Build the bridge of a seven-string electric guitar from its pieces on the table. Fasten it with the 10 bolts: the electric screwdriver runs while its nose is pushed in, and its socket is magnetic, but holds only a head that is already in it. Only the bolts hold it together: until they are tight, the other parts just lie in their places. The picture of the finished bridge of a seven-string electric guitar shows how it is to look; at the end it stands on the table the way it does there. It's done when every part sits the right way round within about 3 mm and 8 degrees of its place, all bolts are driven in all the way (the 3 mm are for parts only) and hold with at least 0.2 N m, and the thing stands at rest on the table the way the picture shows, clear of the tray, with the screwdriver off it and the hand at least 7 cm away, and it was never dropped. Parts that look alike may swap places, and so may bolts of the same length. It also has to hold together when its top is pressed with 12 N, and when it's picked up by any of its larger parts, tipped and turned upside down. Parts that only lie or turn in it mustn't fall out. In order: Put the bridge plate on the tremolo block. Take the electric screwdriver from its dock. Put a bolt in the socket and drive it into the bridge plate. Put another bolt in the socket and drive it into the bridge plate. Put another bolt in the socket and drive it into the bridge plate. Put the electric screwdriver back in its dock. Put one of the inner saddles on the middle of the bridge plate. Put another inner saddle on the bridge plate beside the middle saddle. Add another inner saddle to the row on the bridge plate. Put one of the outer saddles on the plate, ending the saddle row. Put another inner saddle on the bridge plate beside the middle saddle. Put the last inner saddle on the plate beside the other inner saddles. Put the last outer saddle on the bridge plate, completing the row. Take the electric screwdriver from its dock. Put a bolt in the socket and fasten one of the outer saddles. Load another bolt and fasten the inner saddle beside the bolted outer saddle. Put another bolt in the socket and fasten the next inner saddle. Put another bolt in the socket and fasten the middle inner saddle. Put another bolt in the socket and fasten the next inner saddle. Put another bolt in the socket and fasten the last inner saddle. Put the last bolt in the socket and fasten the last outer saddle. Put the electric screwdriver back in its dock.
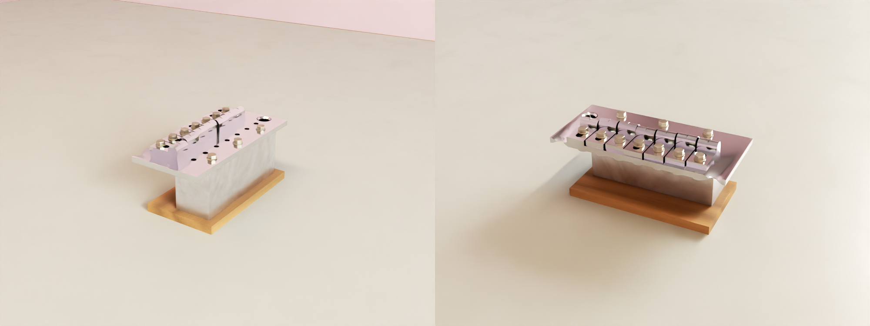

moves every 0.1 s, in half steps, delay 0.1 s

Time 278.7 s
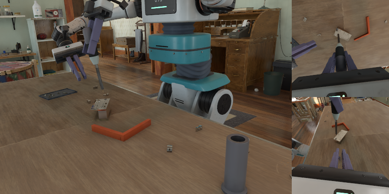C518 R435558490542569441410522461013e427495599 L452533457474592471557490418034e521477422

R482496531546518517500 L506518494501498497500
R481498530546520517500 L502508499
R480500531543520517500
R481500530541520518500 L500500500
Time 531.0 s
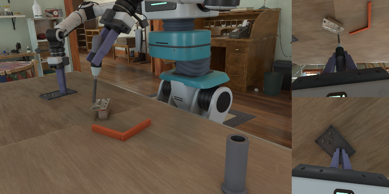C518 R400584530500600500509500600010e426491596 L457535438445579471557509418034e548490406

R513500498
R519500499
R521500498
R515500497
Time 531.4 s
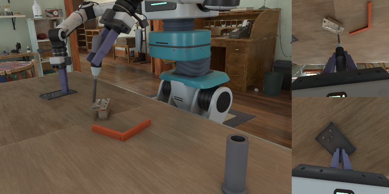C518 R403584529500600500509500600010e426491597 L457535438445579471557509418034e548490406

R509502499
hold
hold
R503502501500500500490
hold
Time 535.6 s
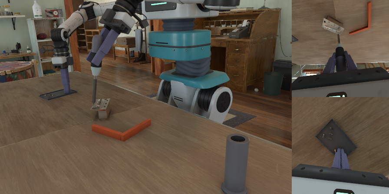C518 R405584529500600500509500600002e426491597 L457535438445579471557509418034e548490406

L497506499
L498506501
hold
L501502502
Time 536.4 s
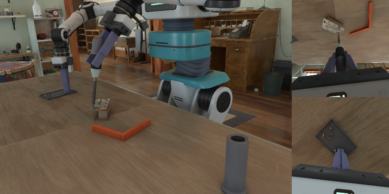C518 R405584529500600500509500600002e426491597 L457537438445578471557509418034e549491406

L494498502500500493500
L483498500500500486500e466482511
L471500500500500478500
L471502500498500479500
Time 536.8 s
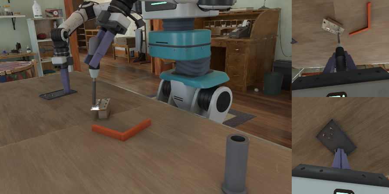C518 R405584529500600500509500600002e426491597 L454537438452583471557505418034e545490407

L479502502500500486500
L489500502500500493500
hold
L500496500
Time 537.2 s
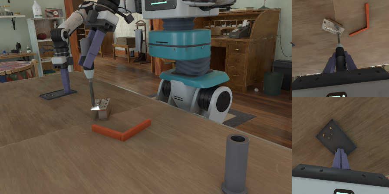C518 R405584529500600500509500600002e426490597 L451538438460587471557499418034e536487411

hold
hold
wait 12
R500498500
R500494500499498498500
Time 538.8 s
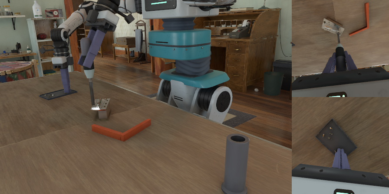C518 R405584529500600500509500600002e426490597 L451537438460587471557499418034e536487411

R502482496494492499500 L500500500
R506470491491486497500 L500502500
R514462485482474495500 L501502502
R524454479475462495500 L501502502
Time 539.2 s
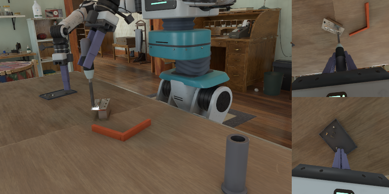C518 R406579528502600494500506600002e427489599 L451538438460587471557499418034e536488411

R534450468467452494500 L502506503
R542448459459444494500 L502510503
R546454454453438498500 L504514502
R548462450449436503500 L504516502
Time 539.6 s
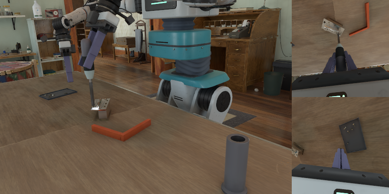C518 R414568521512595470464532588002e430488609 L451538438459586470557499418034e536488411

R552472445445438508500 L504518502
R557480442443442512500
R562488439442446518500 L503516501
R563494436440448522500
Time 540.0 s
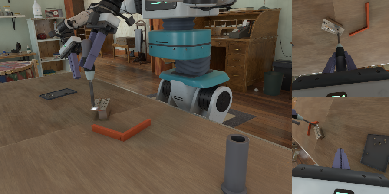C518 R428562507527575440426556537002e434494616 L451539438459586470557499418034e537488411

R563498436438452525500
R564498437435458529500
R563498440435464532500 L503516501
R563498443434468535500
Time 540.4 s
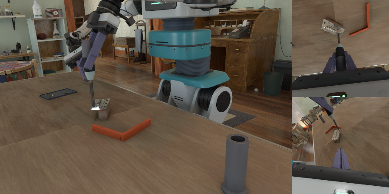C518 R442562494536548420411543485002e437506616 L451539439459586470557499418034e537488411

R557498445439474534500 L501516502
R549496448446480531500e520578477 L501516502
R542494455456486525500 Le500502500
R533494463467490520500
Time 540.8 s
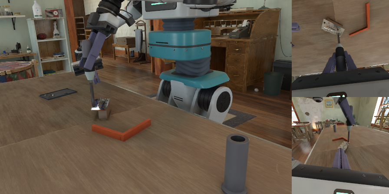C518 R452561484541525412409514461002e440519613 L451539439459586470557498418034e536489411

R524496474480494513500
R514498481492498506500 L503516501
R507498488497500502500
hold
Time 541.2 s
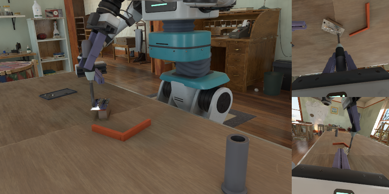C518 R457560479542516411410501457002e443528609 L451539439459586470557499418034e536488411

L503518501
R500502500
hold
hold
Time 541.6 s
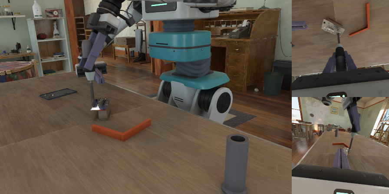C518 R457560479542516411410501457002e443528609 L451539439459586470557499418034e537488411

L502518499
hold
L502518499
R499500498
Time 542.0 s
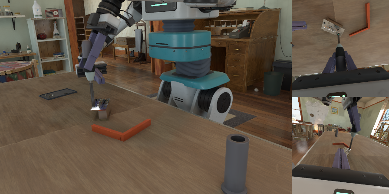C518 R457561479542516411410501457002e443528609 L451540439459586470557499418034e537488411

L503520501
hold
hold
hold
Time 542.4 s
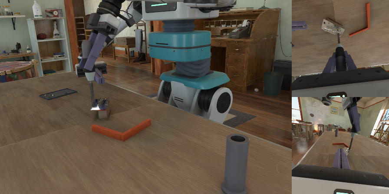C518 R457560479542516411410501457002e443528609 L451540439459586470557499418034e537488411

hold
hold
hold
hold
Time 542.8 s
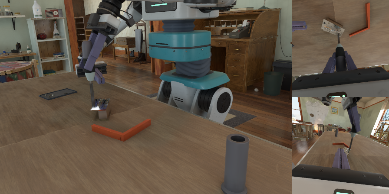C518 R457560479542516411410501457002e443528609 L451540439459586470557499418034e537488411

hold
hold
hold
hold
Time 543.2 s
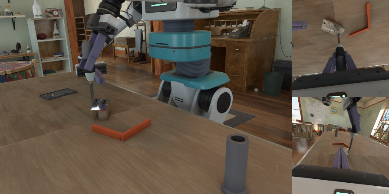C518 R457560479542516411410501457002e443528609 L451540439459586470557499418034e537489411

hold
hold
hold
hold
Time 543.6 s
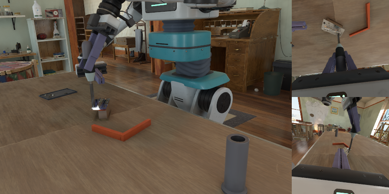C518 R457560479542516411410501457002e443528609 L451540438459586470558499418034e537489411

hold
L503516501
hold
hold
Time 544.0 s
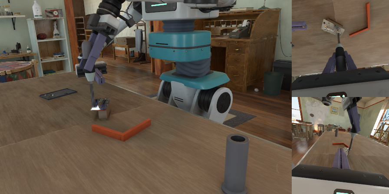C518 R457560479542516411410501457002e443528609 L451540438459586470557499418034e537489411

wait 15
L503514501
L502512499
L502506499
L502498499
L500492500
L499486498
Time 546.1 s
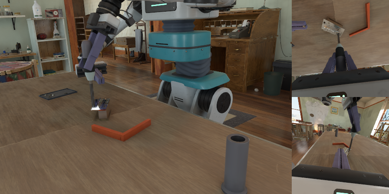C518 R457561479542516411410501457002e443528609 L451539438459586470557499418034e537488411

L497474499
L496462505499502498500
L495464518500508500500
L497464531500512500500
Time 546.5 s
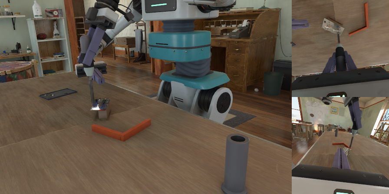C518 R457560479542516411410501457002e443528609 L450534439460587471556498417034e535485411

L499460552500518500500
L502454574500524500500
L503452590500526500500e470470520
L504456599500528500500
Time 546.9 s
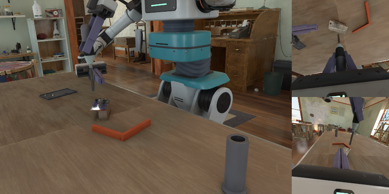C518 R457560479542516411410501457002e443528609 L450526450457587477545499411034e532482413

L505464596500528500500
L507474585500526500500
L507484568501522502500
L505490550501516502500
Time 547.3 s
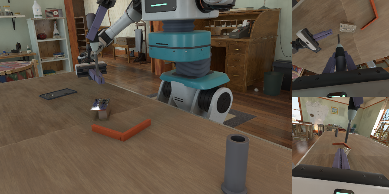C518 R457560479542516411410501457002e443528609 L451518470453587486526498403034e525477419

L503496529502510499500
L502500513
L501502504
hold
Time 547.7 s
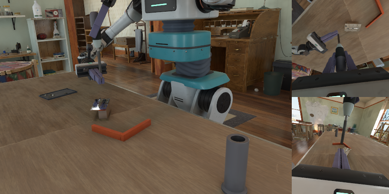C518 R457560479542516411410501457002e443528609 L452517477452587490518499402034e522477421

L500500500
hold
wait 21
L500500500
L499504503
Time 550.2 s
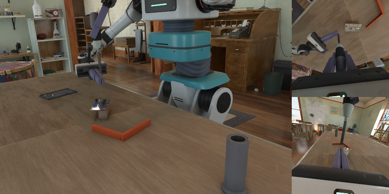C518 R457561479542516411410501457002e443528609 L452518477452587490518499402034e522477421

L499510503
L501516502
L502516499
L502512499
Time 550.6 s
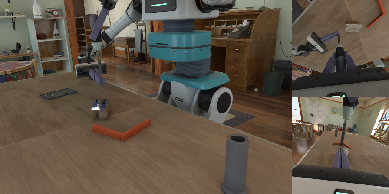C518 R457561479542516411410501457002e443528609 L452521478452587490518499402034e522479421

L501506502
L501504502
L500506500
R500498500 L502506499e503498498
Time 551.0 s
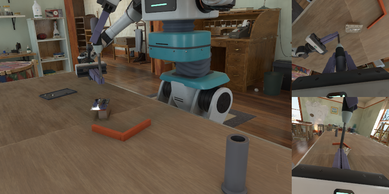C518 R457561479542516411410501457002e443528609 L452522478452587490518499402034e522479421

L502508499
L503508501
L502510499
hold
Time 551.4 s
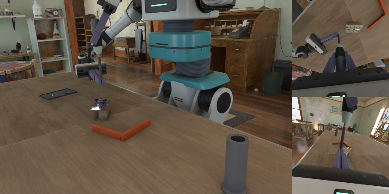C518 R457561479542517411410501457002e443528609 L452523478451587490518499402034e522479420

hold
hold
hold
hold
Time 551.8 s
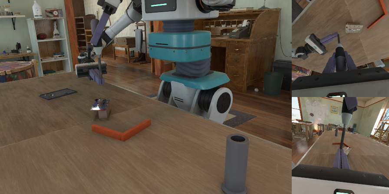C518 R457561479542517411410501457001e443528609 L452524477451587490518499402034e523479420

L503502501
L500498500
L500498500
hold
hold
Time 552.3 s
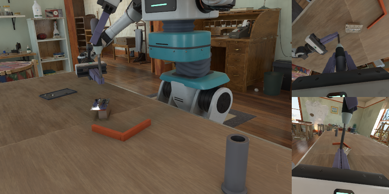C518 R457561479542517411410501457001e443528609 L452523477452587490518499402034e522479420

hold
hold
hold
hold
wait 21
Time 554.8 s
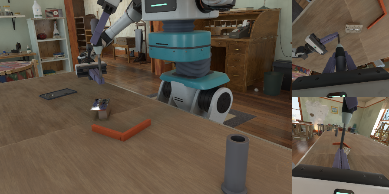C518 R457561479542517411410501457001e443528609 L452523477452587490518499402034e522479420

hold
hold
hold
hold
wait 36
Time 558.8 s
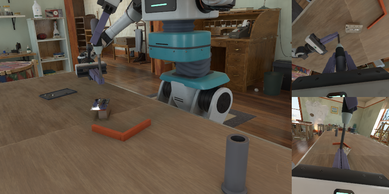C518 R457561479542517411410501457001e443528609 L452523477452587490518499402034e522479420

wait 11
R500498500499500498514
R500498500499500498512
hold
hold
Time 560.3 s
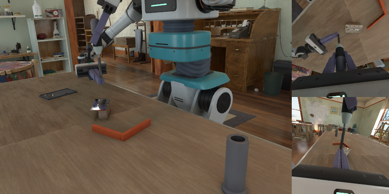C518 R457561479543516411410501457007e443528609 L452523477452587490518499402034e522479420

hold
hold
L500496500
R498500504
R494498509 L502494499
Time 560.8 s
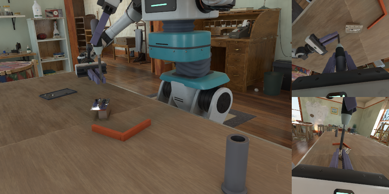C518 R457560479543516411410501457013e443528609 L452524477452587490518499402034e522479420

R490498517504500499500 L502490499
R482500524509502496500 L501486494
R472500533519504492500 L501486487501496502500
R462504540530508487504 L503488472501490504500
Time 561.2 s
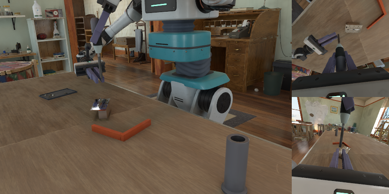C518 R454560482542518411409504458013e443525611 L452522477452587490518499402034e523479420

R456506542538512481500 L506490455499484506500
R449508542548516477500 L507496439500480507500
R443508544555522475497 L507508425502476511500
R441508545560526474500 L510520416502472511500
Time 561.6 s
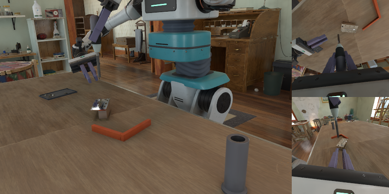C518 R445561491538538416408526470017e438512616 L453520468450585485529500404034e528479416

R440510548560532474500 L513530416502470511500e555522467
R437512550559536477500 L515534422502472511500
R436512548559540480500 L511534434502476511500
R437512545558544482500 L510532450503482508500
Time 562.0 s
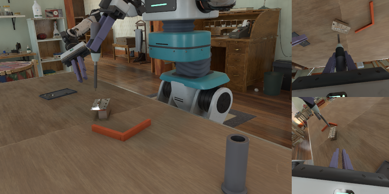C518 R430563503529569433414550514014e434497615 L456528448446580475550506414034e542486408

R437512545555546485500 L506528467501488504500
R439514546553550489500 L505520482499492503500
R441518545552552494500e481470462 L501512494
R446524541549554498500 L502506499
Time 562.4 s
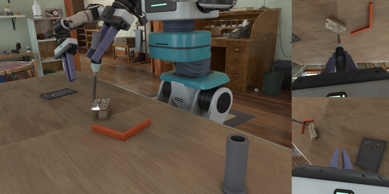C518 R418565511519587454431545556014e431493611 L457533441446579471557509418034e545489407

R453532537547554502500
R458538534542552505500
R463538527536546507500
R473538521529536507500
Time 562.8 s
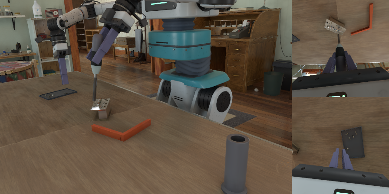C518 R406572519506598482461519590014e427489600 L457534441446579471557509418034e546489407

R483536514521528505500
R490528510513518505500
R494518506507508503500 L501498502501500502500
R497510502503504501500
